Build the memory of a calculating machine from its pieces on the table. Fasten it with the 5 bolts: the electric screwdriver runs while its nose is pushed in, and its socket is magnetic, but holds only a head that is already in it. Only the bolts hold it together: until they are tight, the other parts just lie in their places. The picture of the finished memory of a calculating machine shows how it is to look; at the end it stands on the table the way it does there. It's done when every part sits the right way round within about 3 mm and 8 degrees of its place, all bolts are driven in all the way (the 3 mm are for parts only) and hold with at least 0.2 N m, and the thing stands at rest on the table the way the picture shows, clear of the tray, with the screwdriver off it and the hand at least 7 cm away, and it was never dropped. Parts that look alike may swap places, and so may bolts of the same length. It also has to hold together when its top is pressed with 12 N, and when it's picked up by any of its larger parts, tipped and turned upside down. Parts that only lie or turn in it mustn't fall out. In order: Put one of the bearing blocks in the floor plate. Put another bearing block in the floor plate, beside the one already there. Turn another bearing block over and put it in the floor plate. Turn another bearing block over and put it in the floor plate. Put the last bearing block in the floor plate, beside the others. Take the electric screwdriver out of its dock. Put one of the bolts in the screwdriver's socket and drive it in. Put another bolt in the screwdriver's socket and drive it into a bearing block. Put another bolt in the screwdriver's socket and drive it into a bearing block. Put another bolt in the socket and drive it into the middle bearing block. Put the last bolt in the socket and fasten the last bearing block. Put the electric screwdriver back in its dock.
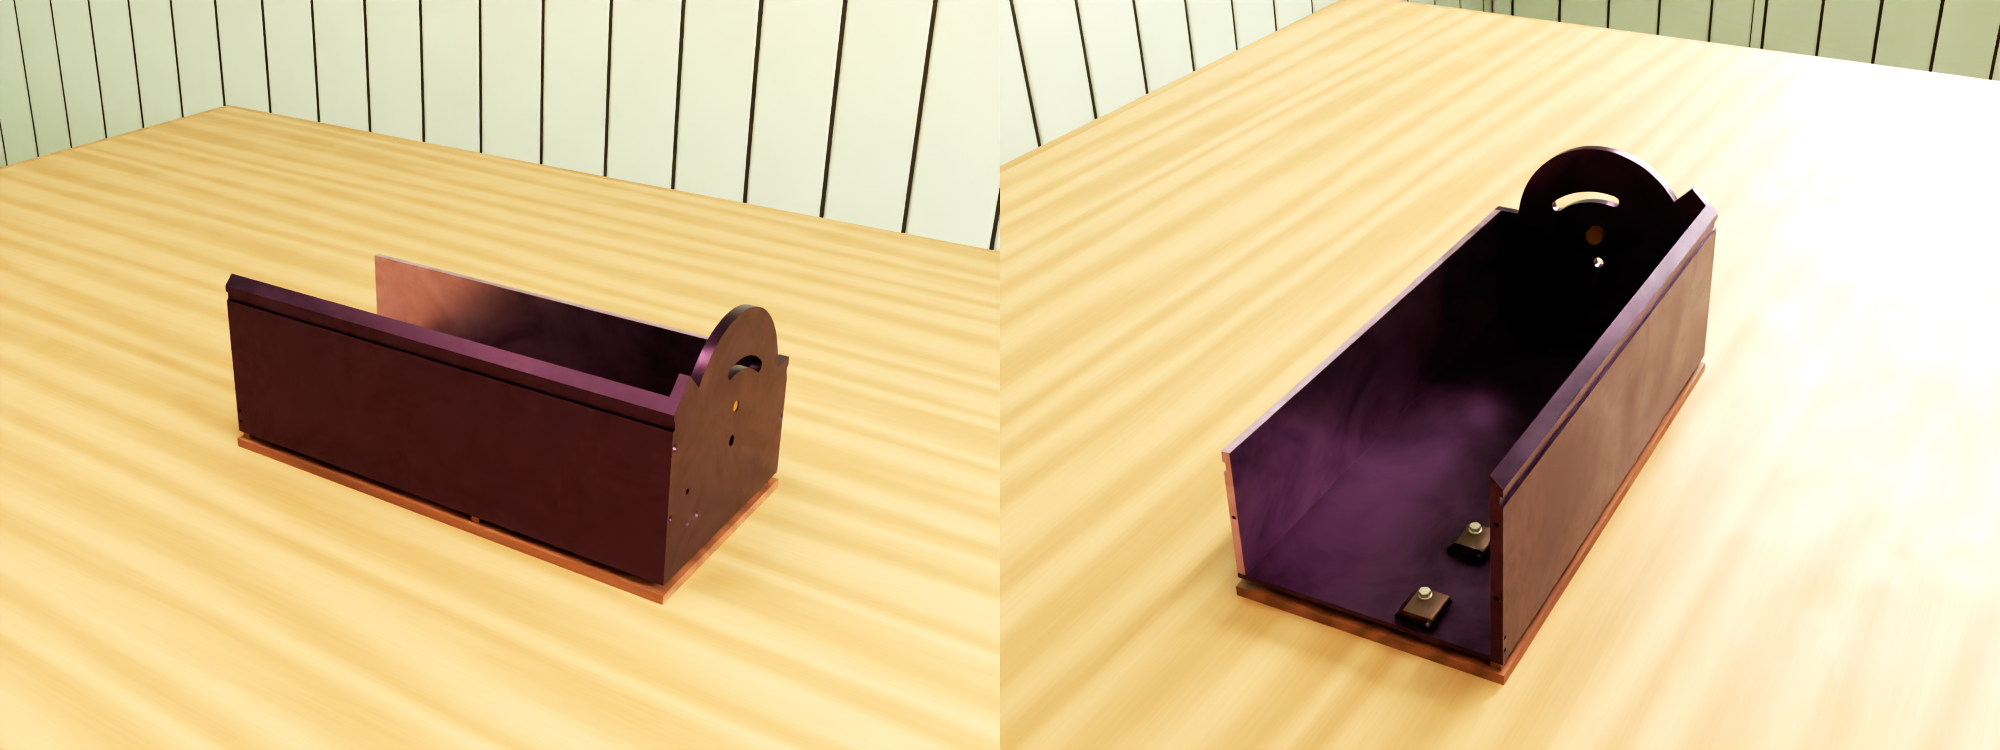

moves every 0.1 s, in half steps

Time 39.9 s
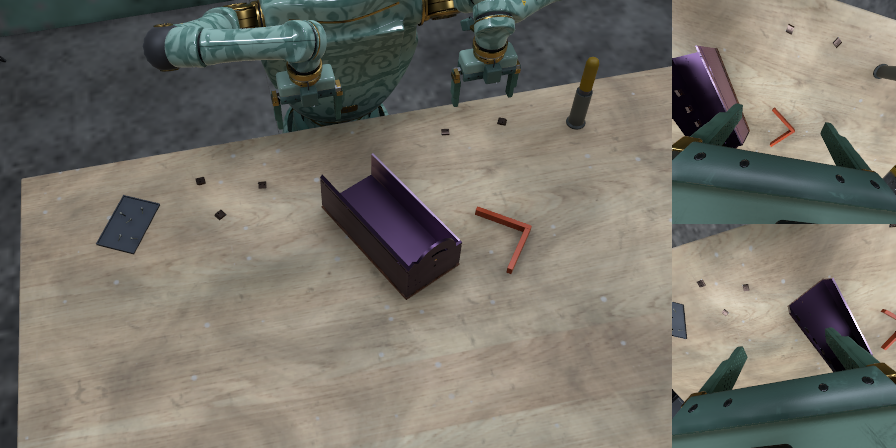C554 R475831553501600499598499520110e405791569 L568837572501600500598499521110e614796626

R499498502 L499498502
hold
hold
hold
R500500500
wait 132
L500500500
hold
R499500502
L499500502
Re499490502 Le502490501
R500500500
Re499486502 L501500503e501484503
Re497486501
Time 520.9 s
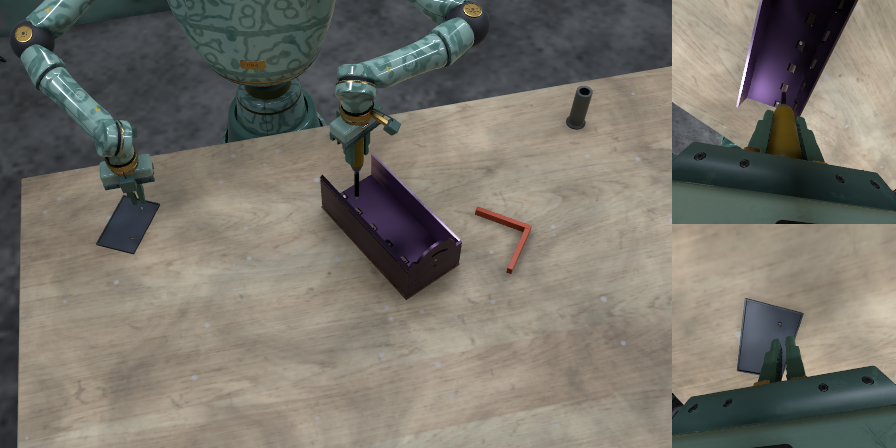C554 R373892550503600500598497519007e325813600 L498852545499600498428498430031e557800589

R496526501e507498489 L500556500
R500510500 L500532502
R500502500500500500500 L498512502
L498502502
hold
L500498502
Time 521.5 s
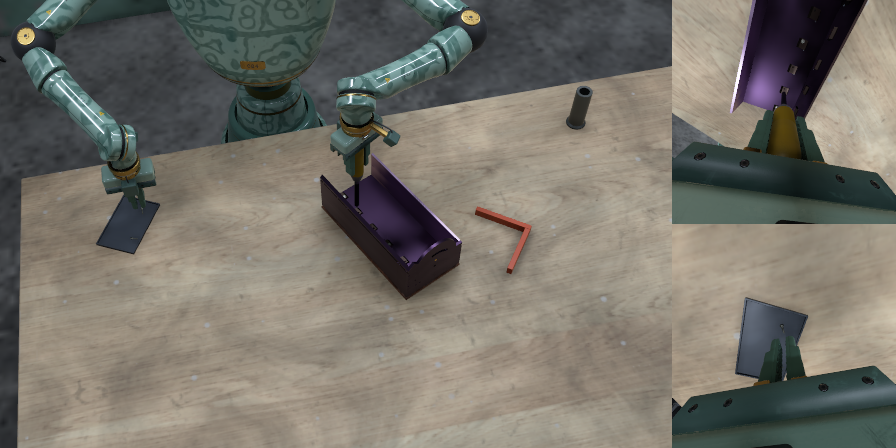C554 R372895550501600499598500521007e326813598 L498860545499600498428498430031e557804590

hold
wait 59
L502500498
L505502495
L505504495
L503506497
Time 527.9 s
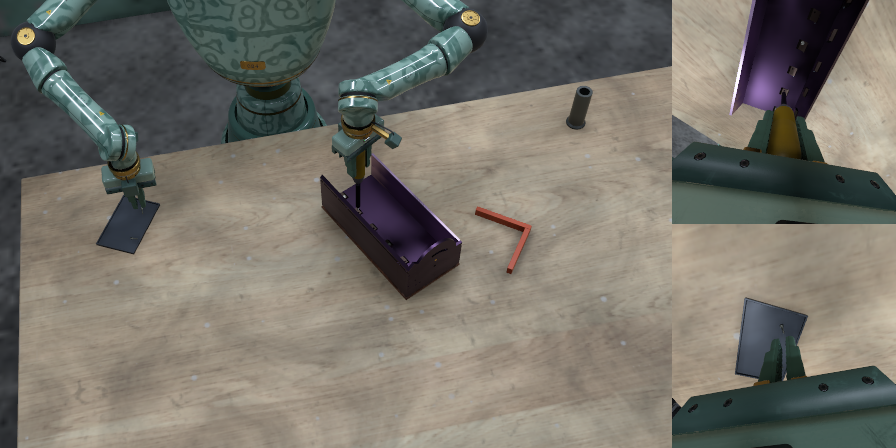C554 R372895550501600499598500521007e326813598 L499861544499600498428498430031e557805590

L502504498
L500502500
hold
L500500502
hold
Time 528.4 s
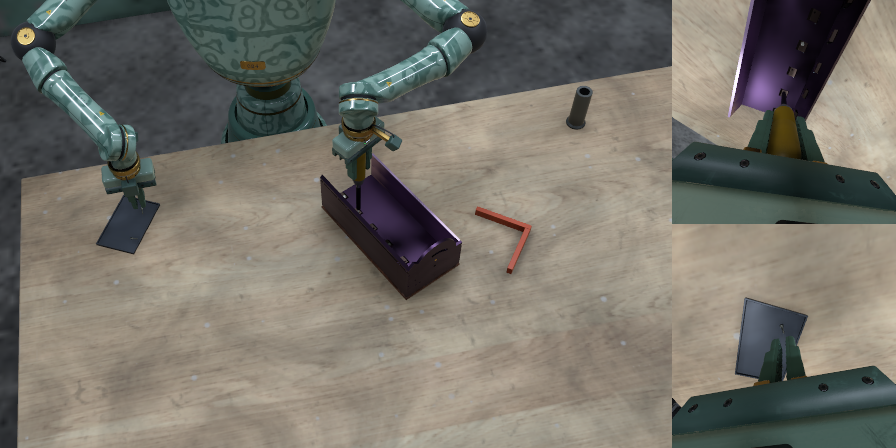C554 R372895550501600499598500521007e326813598 L499862544499600498428498430031e556805590

L500498500
hold
L500498498
hold
L502498502
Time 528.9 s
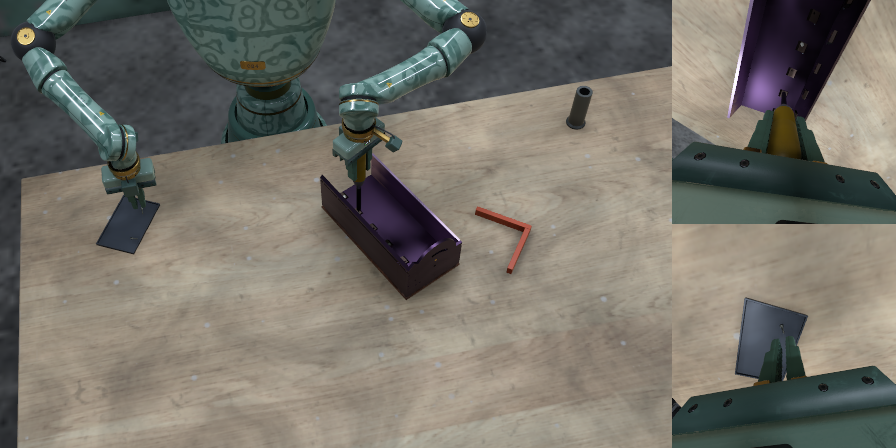C554 R372895550501600499598500521007e326813598 L499863544499600498428498430031e556806590

hold
L501498504
L500500502
L498500502
hold
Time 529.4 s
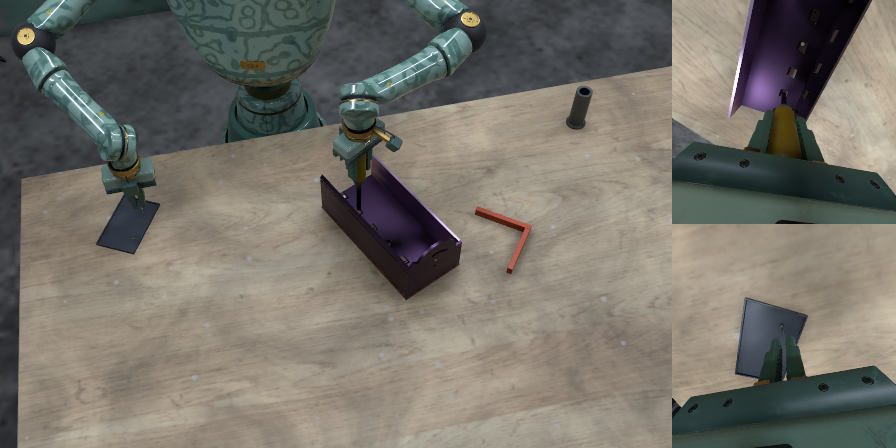C554 R372895550501600499598500521007e326813598 L499863544499600498428498430031e556806590

L500498500
L502500500
L502502500
hold
L500500502
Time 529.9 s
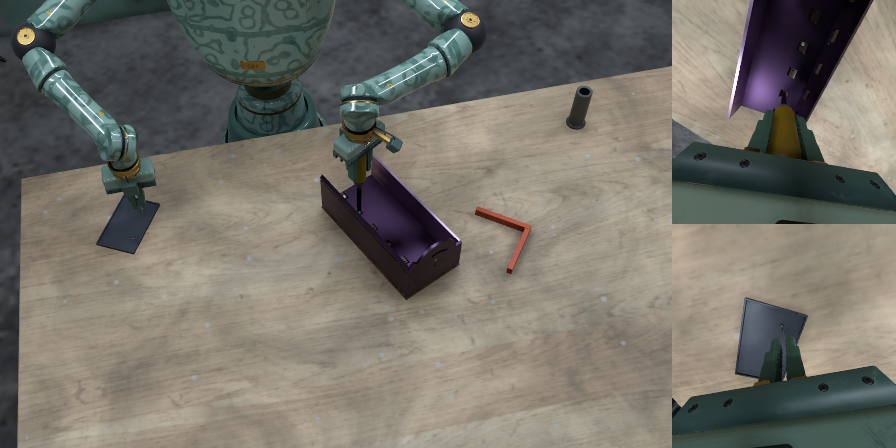C554 R372895550501600499598500521007e326813598 L500864544499600498428498430031e556806590

L500500502
hold
hold
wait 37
L500498500
hold
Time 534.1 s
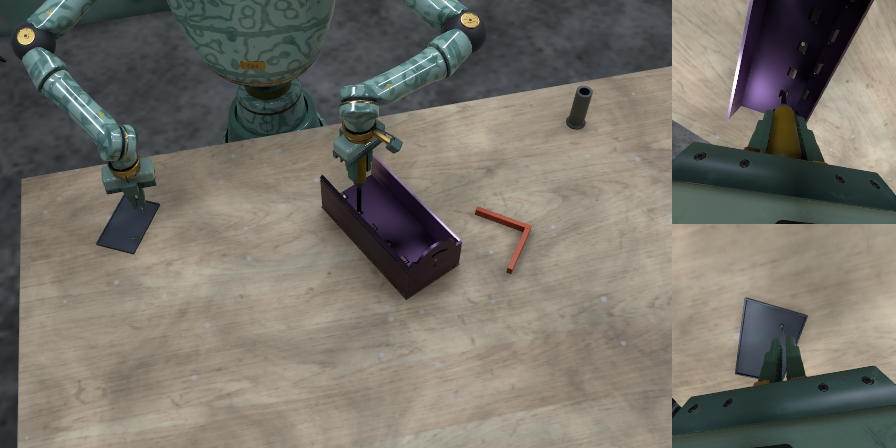C554 R372895550501600499598500521007e326813598 L500864544499600498428498430031e556806590

hold
L502498502
hold
L500498502
L498498502
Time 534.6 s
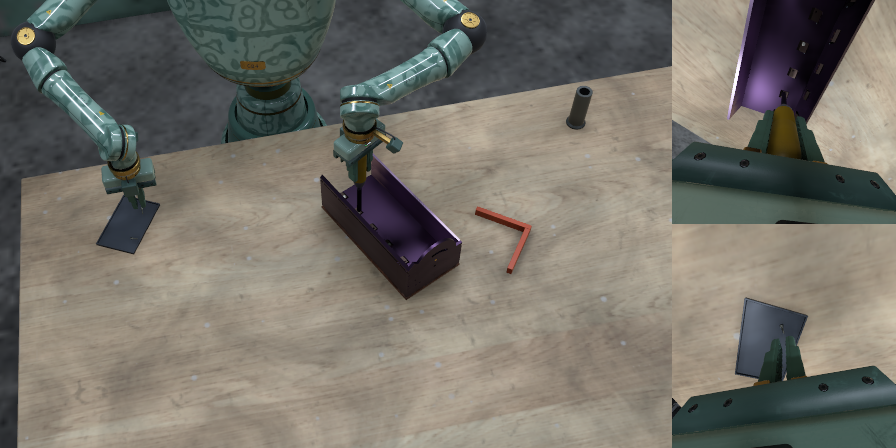C554 R372895550501600499598500521007e326813598 L500864544499600498428498430031e557806591

L496498499
L498498500
L500500500
L504500501
hold
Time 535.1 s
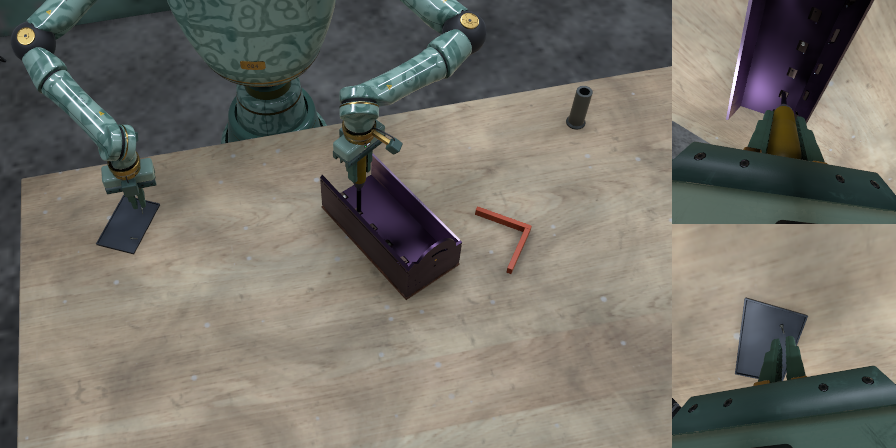C554 R372895550501600499598500521007e326813598 L499864544499600498428498430031e556806590

L502500502
L500500502
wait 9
L500500502
L500504500
L500506500
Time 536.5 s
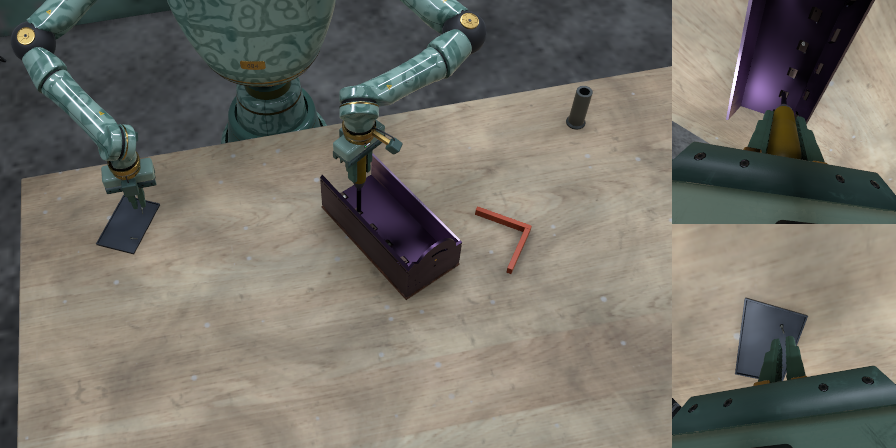C554 R372895550501600499598499521007e326813598 L499865544499600498428498430031e556807590

L500508500
L500508502
hold
L500508500
hold
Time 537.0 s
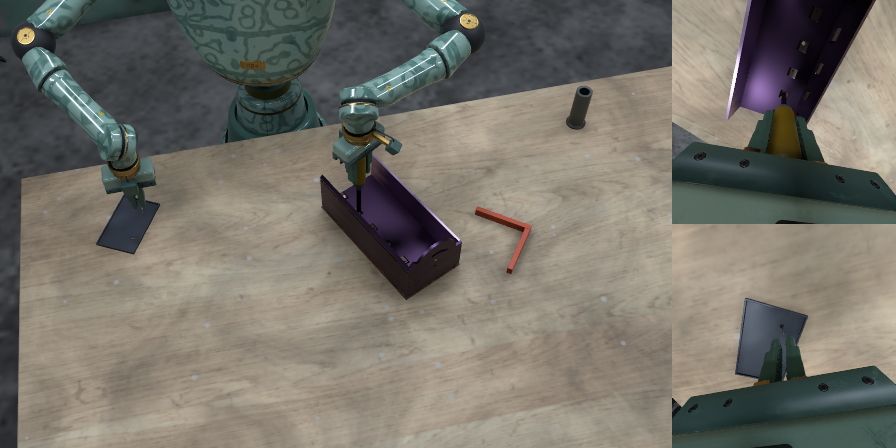C554 R372895550501600499598499521007e326813598 L499865544499600498428498430031e556807590

L502508500
hold
L502508502
hold
L500508500
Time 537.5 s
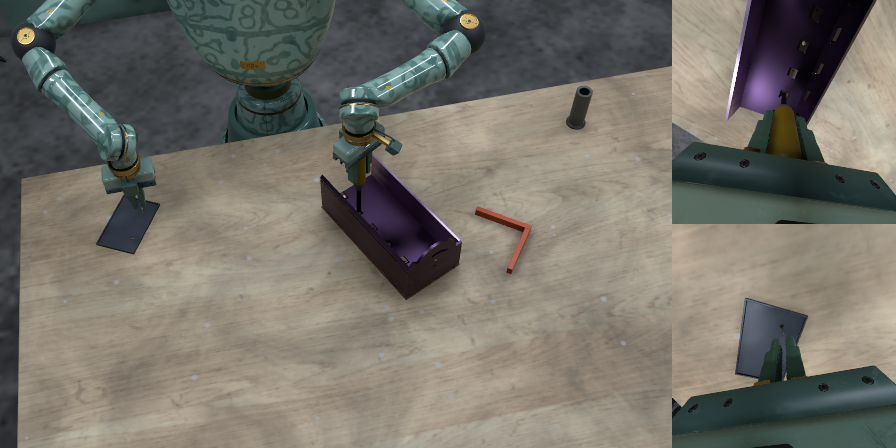C554 R372895550501600499598499521007e326813598 L499866544499600498428498430031e556807591

L500510500
hold
hold
hold
hold
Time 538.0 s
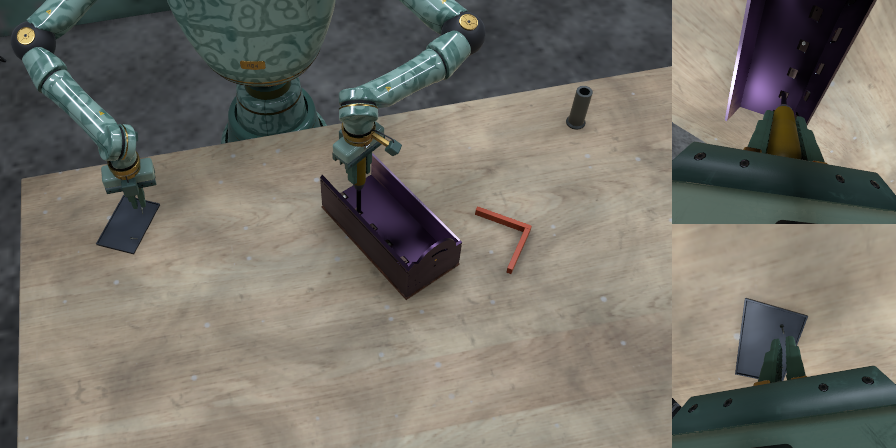C554 R372895550501600499598499521007e326813598 L499866544499600498428498430031e556807590

hold
hold
hold
hold
hold
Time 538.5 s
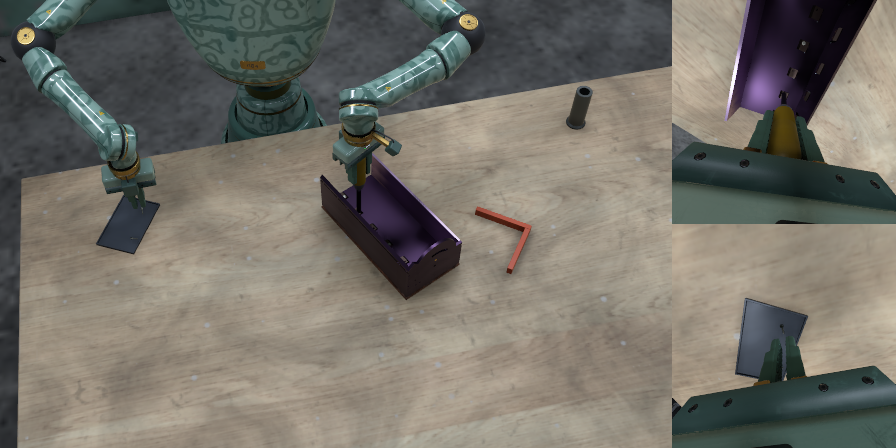C554 R372895550501600499598499521007e326813598 L499866544499600498428498430031e556807590

L502508500
L502510500
hold
hold
hold
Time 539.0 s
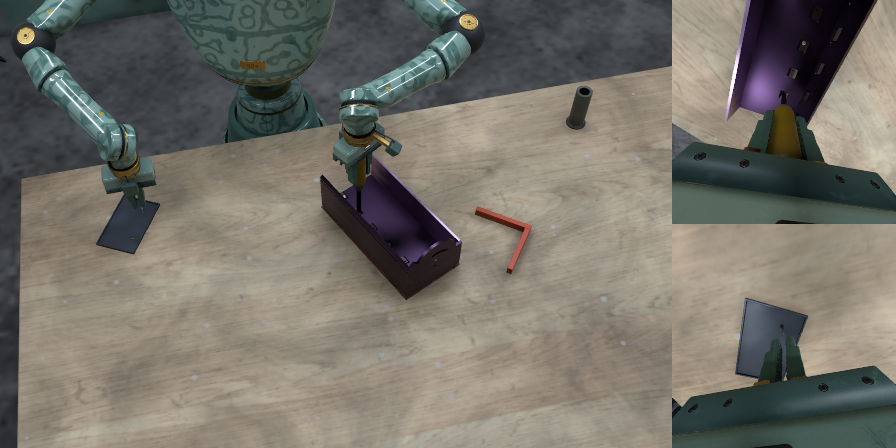C554 R372895550501600499598499521007e326813598 L499866544499600498428498430031e556807590

hold
L500510502
hold
hold
hold
